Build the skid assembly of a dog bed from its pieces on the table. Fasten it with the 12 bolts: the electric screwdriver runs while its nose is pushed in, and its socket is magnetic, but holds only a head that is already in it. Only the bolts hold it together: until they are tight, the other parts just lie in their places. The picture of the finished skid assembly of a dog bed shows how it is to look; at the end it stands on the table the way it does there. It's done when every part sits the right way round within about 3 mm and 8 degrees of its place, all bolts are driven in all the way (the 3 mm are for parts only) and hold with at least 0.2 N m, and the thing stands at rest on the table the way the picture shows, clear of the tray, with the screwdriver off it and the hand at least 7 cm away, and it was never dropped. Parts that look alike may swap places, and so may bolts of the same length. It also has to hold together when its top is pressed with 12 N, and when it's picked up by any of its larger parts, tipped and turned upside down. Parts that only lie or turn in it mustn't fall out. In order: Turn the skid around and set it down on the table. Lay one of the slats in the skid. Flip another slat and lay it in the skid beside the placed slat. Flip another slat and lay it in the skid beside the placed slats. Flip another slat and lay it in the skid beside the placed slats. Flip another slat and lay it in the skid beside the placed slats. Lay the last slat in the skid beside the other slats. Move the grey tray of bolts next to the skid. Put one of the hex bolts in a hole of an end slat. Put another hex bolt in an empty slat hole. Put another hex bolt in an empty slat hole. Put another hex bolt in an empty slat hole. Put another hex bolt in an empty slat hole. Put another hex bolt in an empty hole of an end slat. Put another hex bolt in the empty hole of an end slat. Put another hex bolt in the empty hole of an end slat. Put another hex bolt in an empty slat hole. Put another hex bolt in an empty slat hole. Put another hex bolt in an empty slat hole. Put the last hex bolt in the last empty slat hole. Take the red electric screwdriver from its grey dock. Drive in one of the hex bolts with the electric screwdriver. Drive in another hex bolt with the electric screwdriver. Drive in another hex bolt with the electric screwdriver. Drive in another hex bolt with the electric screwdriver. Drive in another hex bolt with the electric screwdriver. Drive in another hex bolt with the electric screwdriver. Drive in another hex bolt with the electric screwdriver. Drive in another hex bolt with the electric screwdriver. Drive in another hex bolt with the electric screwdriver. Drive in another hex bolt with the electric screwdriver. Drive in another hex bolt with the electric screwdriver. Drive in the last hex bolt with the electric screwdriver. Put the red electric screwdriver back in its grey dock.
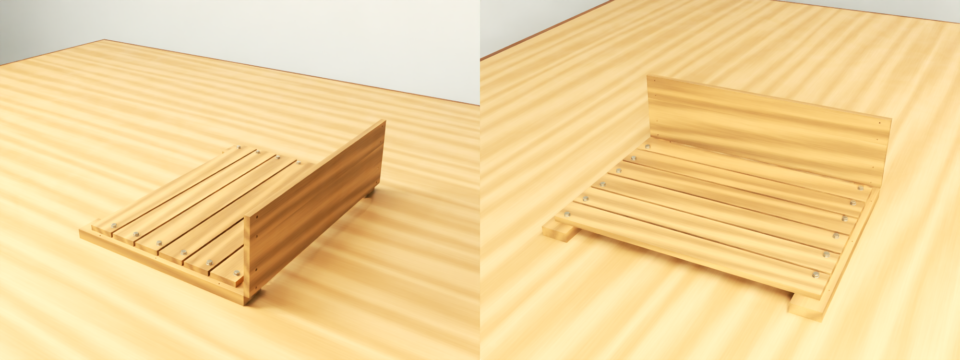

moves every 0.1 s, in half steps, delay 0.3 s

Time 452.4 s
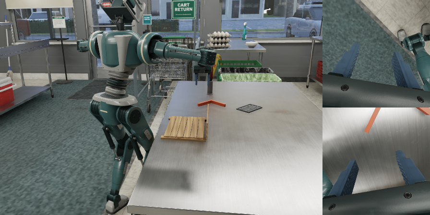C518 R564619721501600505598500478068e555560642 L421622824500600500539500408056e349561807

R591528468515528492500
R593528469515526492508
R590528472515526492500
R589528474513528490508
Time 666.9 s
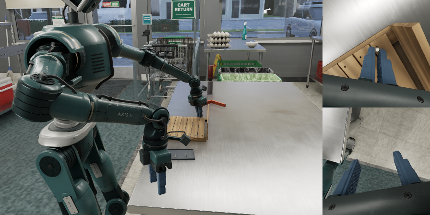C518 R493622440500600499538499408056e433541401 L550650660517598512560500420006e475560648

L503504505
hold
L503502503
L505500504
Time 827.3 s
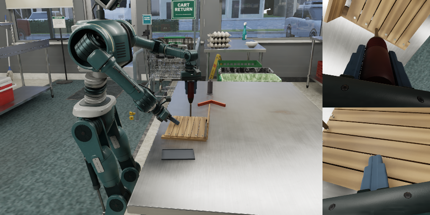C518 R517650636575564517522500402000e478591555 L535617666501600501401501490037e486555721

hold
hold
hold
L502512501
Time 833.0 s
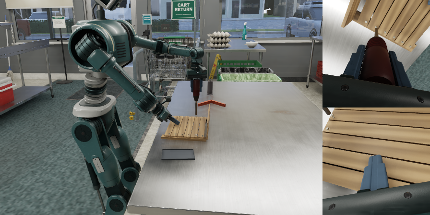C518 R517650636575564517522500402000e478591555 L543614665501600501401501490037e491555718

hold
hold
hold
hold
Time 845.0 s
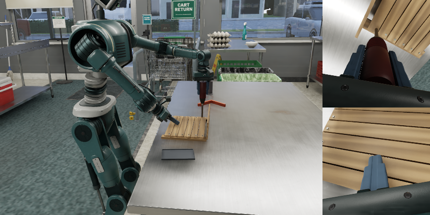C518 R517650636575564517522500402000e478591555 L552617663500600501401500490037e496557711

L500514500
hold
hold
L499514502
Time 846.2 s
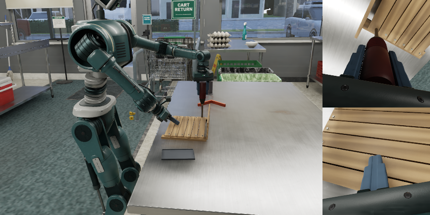C518 R517650636575564517522500402000e478591555 L552617663501600501401501490037e496557711

hold
L500514503
hold
hold
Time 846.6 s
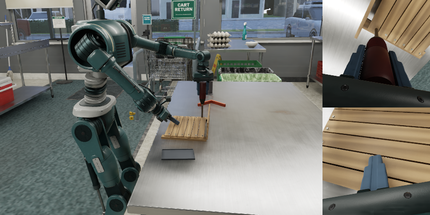C518 R517650636575564517522500402000e478591555 L552617663501600501401501490037e496557711

hold
hold
L499514502
hold
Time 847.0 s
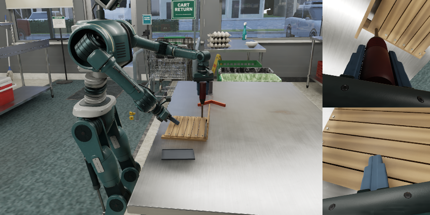C518 R517650636575564517522500402000e478591555 L552618663500600501401501490037e496557711

L500514500
hold
hold
L500516500
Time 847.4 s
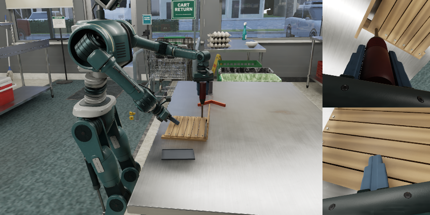C518 R517650636575564517522500402000e478591555 L552618663501600501401501489037e496557711

hold
hold
hold
hold
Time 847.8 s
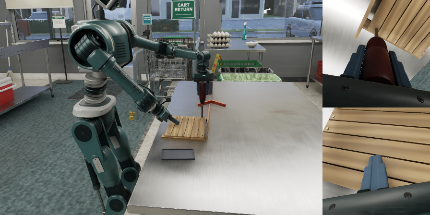C518 R517650636575564517522500402000e478591555 L552618663500600501401501490037e496557711

hold
hold
hold
hold
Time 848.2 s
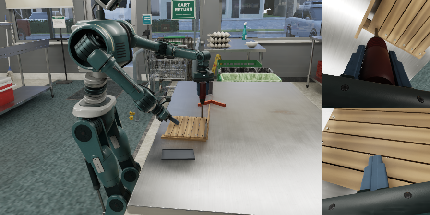C518 R517650636575564517522500402000e478591555 L552618663500600502401501490037e496557711

hold
hold
hold
hold
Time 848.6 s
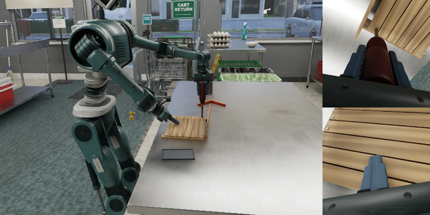C518 R517650636575564517522500402000e478591555 L552618663500600502401501490037e496557711

hold
hold
hold
hold
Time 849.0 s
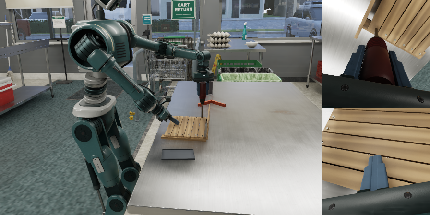C518 R517650636575564517522500402000e478591555 L552618663500600502401501490037e496557711

hold
hold
hold
hold
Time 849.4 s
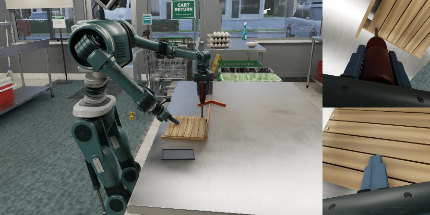C518 R517650636575564517522500402000e478591555 L552618663500600502401501490037e496557711

hold
hold
hold
hold
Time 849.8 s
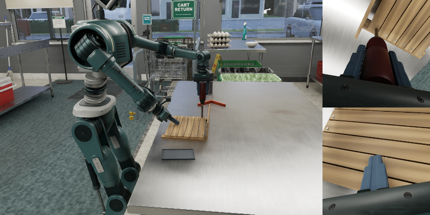C518 R517650636575564517522500402000e478591555 L552618663500600502401501490037e496557711

hold
hold
hold
hold
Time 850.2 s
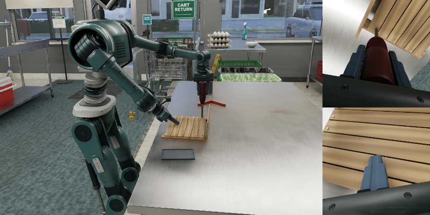C518 R517650636575564517522500402000e478591555 L552618663500600502401501490037e496557711

hold
hold
hold
hold
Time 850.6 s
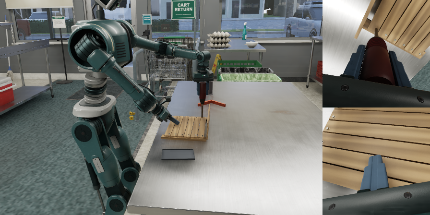C518 R517650636575564517522500402000e478591555 L552618663500600502401501490037e496557711

hold
hold
hold
hold
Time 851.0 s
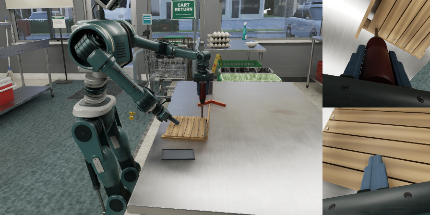C518 R517650636575564517522500402000e478591555 L552618663500600502401501490037e496557711

hold
hold
hold
hold
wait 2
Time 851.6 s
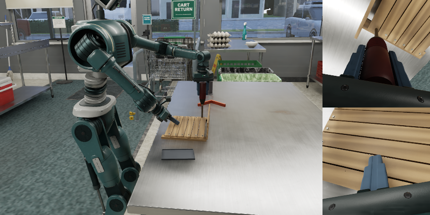C518 R517650636575564517522500402000e478591555 L552618663500600502401501490037e496557711

hold
hold
hold
hold
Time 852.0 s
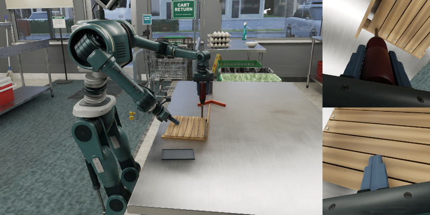C518 R517650636575564517522500402000e478591555 L552618663500600502401501490037e496557711

hold
hold
hold
hold
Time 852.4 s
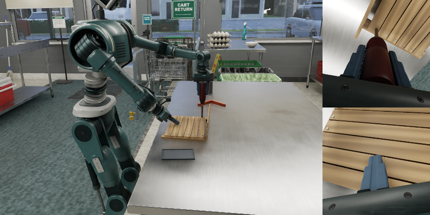C518 R517650636575564517522500402000e478591555 L552618663500600502401501490037e496557711

L499514502
L499498502
L500480497
L497476473499506502500
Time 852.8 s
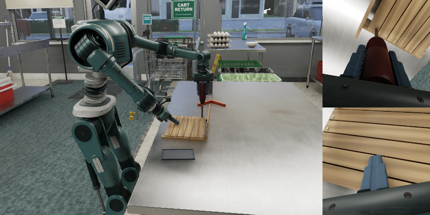C518 R517650636575564517522500402000e478591555 L552618663501600501401501490037e496557711

L491474442499514502500
L487482420500520500500
L488490410500524500500e533500452
L484494405500524500500
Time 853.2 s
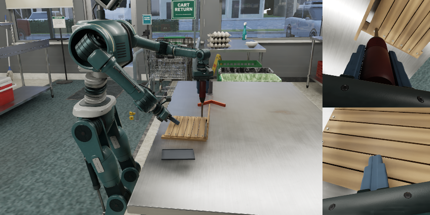C518 R517650636575564517522500402000e478591555 L551613657500600501400500495037e498557709

L484494402500524500500
L484494402500524500500
L484496405500524500500
L486496406497524500500
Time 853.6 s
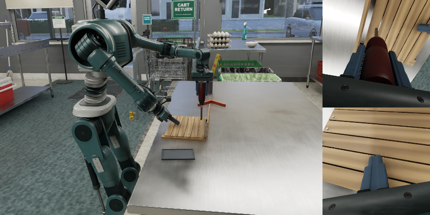C518 R517650636575564517522500402000e478591555 L547612636500600501401500513037e505558697

L489496406497524500500
L487496405500524500500e521494423
L486496406500524500500
L488494419500520500500
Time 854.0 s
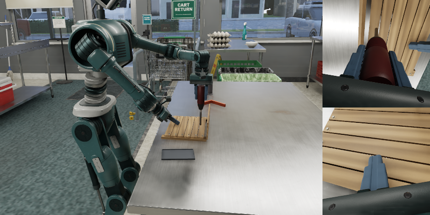C518 R517650636575564517522500402000e478591555 L544611615500600500405500531037e511559681

L491494437498516499500
L496494465498510499500
L499498489
hold
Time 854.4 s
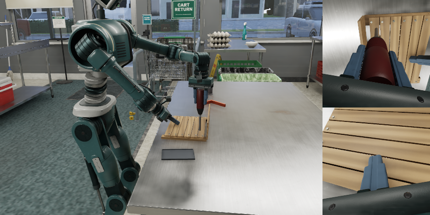C518 R517650636575564517522500402000e478591555 L541610597501600501411500546037e513558666

hold
hold
hold
hold
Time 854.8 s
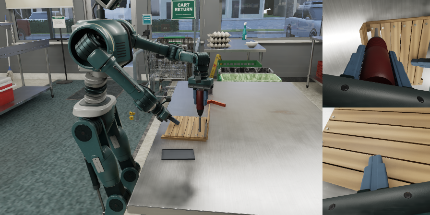C518 R517650636575564517522500402000e478591555 L541610596501600500412501547037e514558665

hold
hold
hold
hold
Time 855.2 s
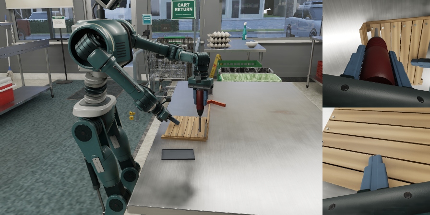C518 R517650636575564517522500402000e478591555 L541610596501600500412501547037e514558665

hold
hold
hold
hold
